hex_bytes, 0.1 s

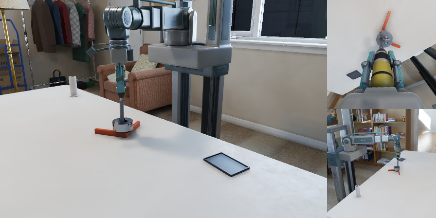R -149 215 913, -1 100 1, -11 -1 99, 34. Base. Camera 405, 0 31 95, 100 0 0

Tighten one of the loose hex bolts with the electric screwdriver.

800800800800800800CAF800800800
